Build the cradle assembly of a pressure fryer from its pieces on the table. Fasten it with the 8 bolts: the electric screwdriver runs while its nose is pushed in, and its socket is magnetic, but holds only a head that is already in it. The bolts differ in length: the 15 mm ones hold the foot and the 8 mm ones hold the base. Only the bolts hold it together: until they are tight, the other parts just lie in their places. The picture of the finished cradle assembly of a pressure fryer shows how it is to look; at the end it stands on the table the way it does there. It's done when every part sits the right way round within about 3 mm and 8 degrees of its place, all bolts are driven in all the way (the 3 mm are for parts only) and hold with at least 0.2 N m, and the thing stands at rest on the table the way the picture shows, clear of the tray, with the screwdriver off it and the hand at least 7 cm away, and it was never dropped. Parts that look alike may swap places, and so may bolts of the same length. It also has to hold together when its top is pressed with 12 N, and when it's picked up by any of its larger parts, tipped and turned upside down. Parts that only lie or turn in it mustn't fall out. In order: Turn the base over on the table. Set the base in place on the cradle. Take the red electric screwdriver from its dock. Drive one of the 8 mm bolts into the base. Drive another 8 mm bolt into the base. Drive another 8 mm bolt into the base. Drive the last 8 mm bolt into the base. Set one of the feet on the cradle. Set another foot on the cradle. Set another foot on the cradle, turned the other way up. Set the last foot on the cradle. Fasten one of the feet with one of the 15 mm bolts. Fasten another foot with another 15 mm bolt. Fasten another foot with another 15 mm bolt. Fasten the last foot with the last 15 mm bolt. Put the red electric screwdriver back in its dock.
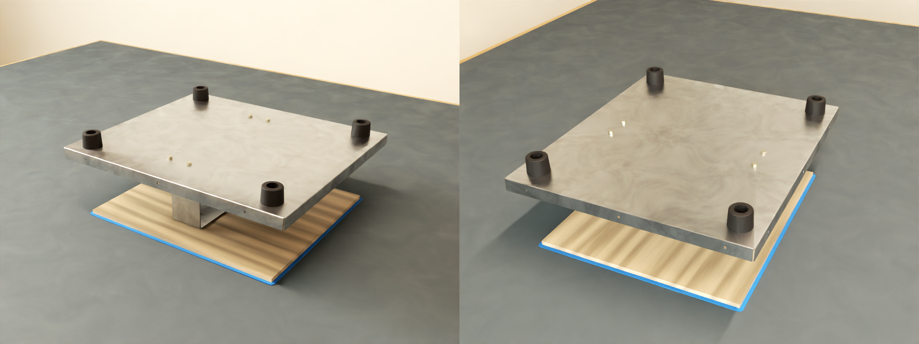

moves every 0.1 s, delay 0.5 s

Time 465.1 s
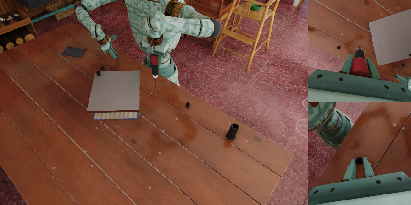C548 R433734567543590500501500400022e373678629 L499671461499600500412499547038e564636486

R519464465500511500500
R519466463499511500500
R520472460499511500500
R523480457499511500500
R527490455499511500500
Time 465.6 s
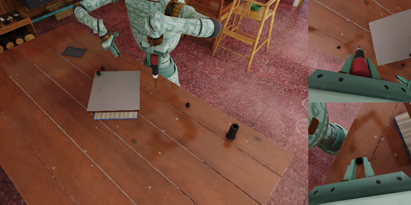C548 R441719552541591495486501401022e376674613 L499671461499600500412499547038e564636486

R528498454499511499500
R526503454499511499500
R522509457499509499500
R518517465498507500500e528512480
R512521478498505500500
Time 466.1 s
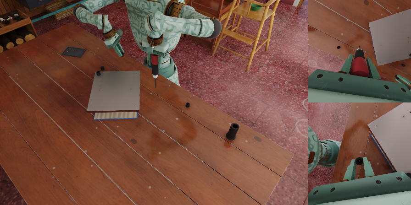C548 R453706530539591486466501406022e386668592 L499671461499600500412499547038e564636486

R506518490
R502513497
R500506500
hold
hold
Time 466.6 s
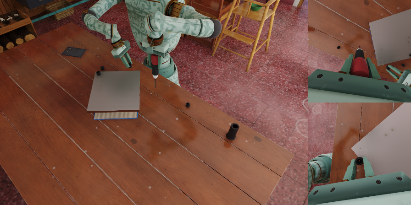C548 R463712510538591480453501412022e401672579 L499671460499600500412499547038e564636486

hold
hold
hold
hold
hold
hold
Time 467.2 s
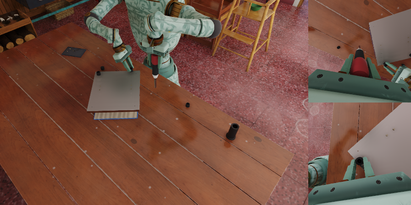C548 R464715509538590479452500412022e402674579 L499671461499600500412499547038e564636486

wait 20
R503500499
R509500496
R514500494
R517501492
R514502493
R509501497
R505501500
hold
R501501500
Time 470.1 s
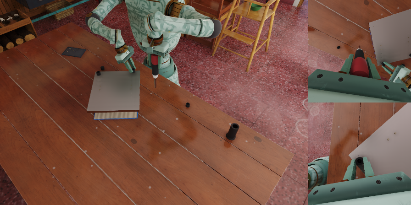C548 R469716506538590480452500412022e406673576 L499671461499600500412499547038e564636486

hold
R500500501
hold
hold
hold
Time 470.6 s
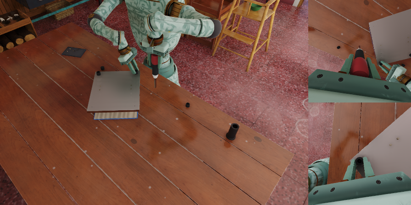C548 R471717505538590479452500412022e408674575 L499671461499600500412499547038e564636486

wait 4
R500499501
R499499501
hold
R500500501
R500501500
R500501500500500500514
hold
hold
hold
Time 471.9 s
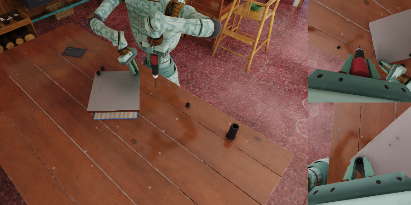C548 R471717505538590479452500412022e408674575 L499671461499600500412499547038e564636486

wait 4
R500499501
R499494502
R498487503
R495479504
R492474505
R491476505
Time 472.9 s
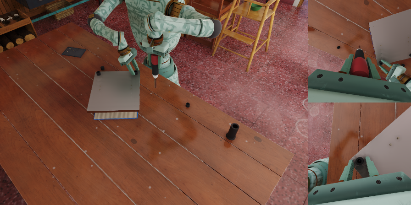C548 R471717505538590479452500412036e408674575 L499671461499600500412499547038e564636486

R493482504
R496490502
hold
hold
hold
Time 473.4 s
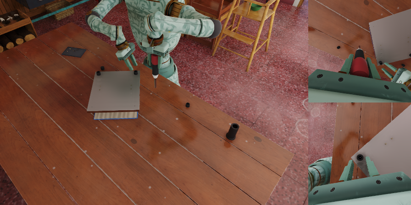C548 R468708506538590479452500412036e405670575 L499671461499600500412499547038e564636486

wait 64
R499499502501501500500
R497499504503505498500
R492499507505510496500
R484499512509518494500
R477499516514525492500e483514516
R473500520517530490500
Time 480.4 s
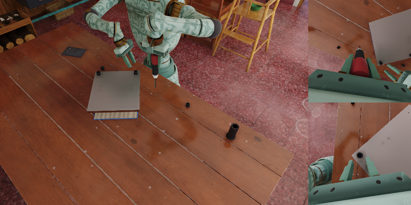C548 R467705507538590479452500412036e403667576 L499671461499600500412499547038e564636486

R471500522519532489500
R472500522519532490500
R473501521520531490500
R473503520521531490500
R472507518522531491508
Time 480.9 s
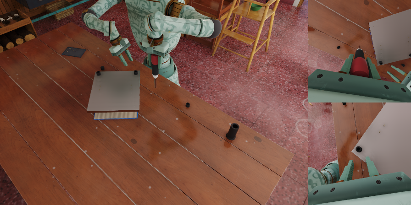C548 R461705511540590482433516428036e398670580 L499671461499600500412499547038e564636486

R473510518522531492500
R473512518523530492500
R474513518523529492500
R474514518524529493500
R474515517524529494500e496513519
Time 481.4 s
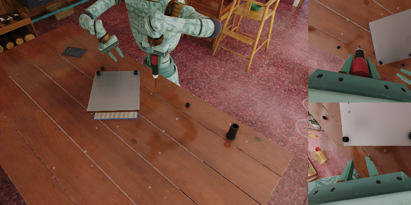C548 R445706522549586487413547487036e389677593 L499671461499600500412499547038e564636486

R475517517525529494500
R476518517525529494500
R477517517526529495500
R477517517526528496500
R479518515524525496500
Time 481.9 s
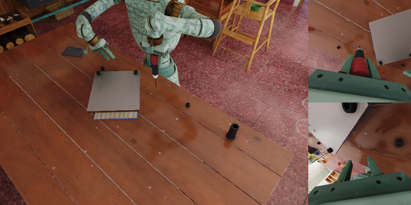C548 R431712531556583494432550554044e384683604 L499671461499600500412499547038e564636486

R483520512518518497500
R488522509512511498500
R494520506506505500500
R498515503
R500508502
